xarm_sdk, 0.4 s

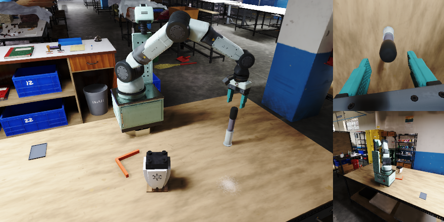R 339 418 267, 0 0 -100, -97 -26 0, 66. Camera 1102 -277 797, -79 33 -52, 38 93 1
arm.set_servo_cartesian([338.8, 418.1, 266.6, 179.9, 0.2, -75.0])
arm.set_gripper_position(600)

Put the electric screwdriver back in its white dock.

arm.set_servo_cartesian([339.1, 418.1, 273.2, 179.9, 0.1, -75.0])
